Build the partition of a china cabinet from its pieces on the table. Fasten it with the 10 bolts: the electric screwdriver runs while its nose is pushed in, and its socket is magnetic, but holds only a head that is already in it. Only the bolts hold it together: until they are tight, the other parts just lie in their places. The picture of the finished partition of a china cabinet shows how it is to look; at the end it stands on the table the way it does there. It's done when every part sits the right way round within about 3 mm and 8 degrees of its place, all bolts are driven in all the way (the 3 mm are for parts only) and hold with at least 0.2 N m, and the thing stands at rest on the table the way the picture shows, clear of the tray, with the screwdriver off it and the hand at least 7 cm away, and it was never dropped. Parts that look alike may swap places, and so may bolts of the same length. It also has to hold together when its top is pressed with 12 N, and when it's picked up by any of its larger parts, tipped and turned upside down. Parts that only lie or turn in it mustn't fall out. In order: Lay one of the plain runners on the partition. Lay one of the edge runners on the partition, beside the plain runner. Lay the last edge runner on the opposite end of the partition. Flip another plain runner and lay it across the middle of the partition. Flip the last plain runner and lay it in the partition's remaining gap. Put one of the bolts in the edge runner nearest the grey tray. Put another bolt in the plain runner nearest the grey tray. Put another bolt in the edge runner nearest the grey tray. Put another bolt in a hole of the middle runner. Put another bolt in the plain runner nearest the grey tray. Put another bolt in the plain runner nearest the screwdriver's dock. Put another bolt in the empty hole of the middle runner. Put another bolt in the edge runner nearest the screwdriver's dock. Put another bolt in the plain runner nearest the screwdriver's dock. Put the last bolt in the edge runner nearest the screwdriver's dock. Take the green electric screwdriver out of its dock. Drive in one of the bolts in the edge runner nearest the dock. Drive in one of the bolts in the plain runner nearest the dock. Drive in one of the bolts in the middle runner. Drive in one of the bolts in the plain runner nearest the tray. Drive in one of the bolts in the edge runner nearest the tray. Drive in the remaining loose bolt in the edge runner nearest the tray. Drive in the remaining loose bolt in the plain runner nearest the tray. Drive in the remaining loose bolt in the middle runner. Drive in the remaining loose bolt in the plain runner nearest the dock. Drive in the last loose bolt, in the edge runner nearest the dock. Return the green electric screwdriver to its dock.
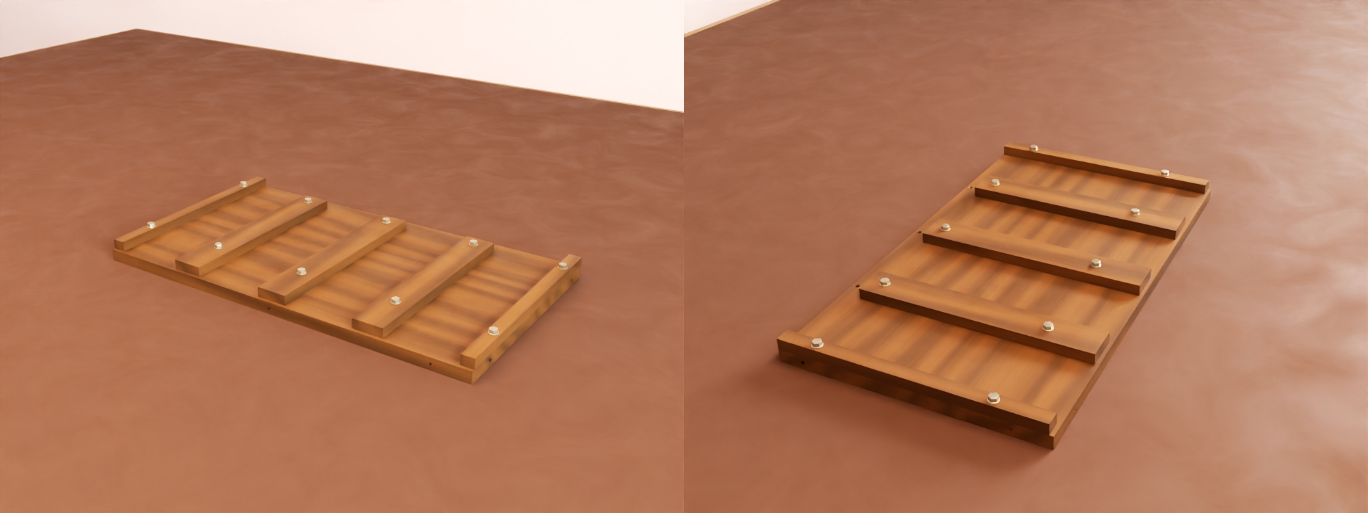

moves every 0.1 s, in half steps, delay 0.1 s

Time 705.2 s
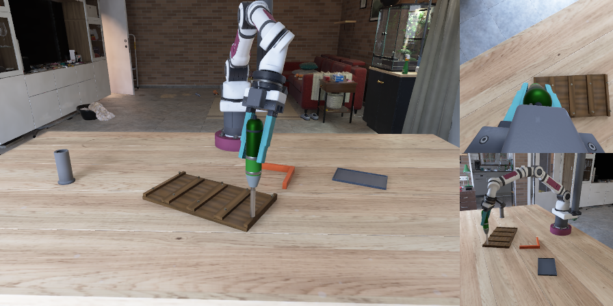C520 R512561412478594474423500564035

R500508500
hold
R500508500
hold
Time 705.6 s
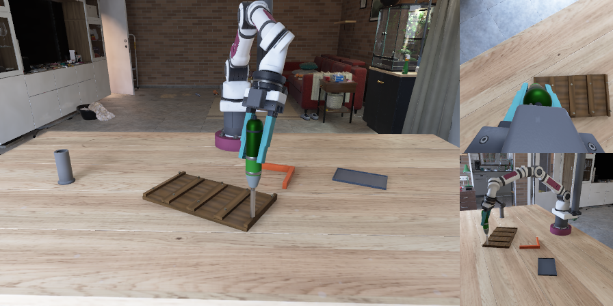C520 R512561412478594474423500564035

hold
hold
hold
hold
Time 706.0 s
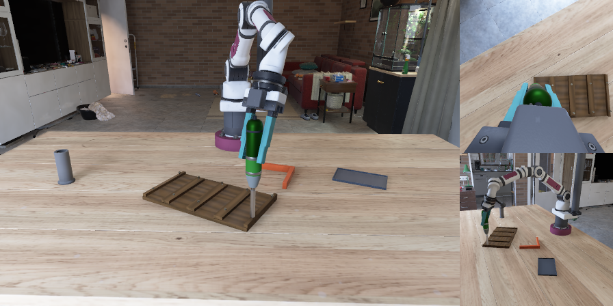C520 R512561412478594474423500564035

hold
hold
R499508498
hold
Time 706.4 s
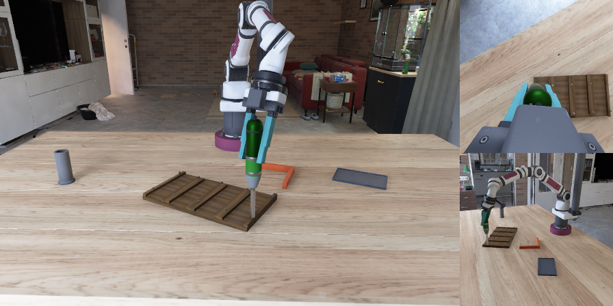C520 R512561412478594474423500564035

hold
hold
hold
hold
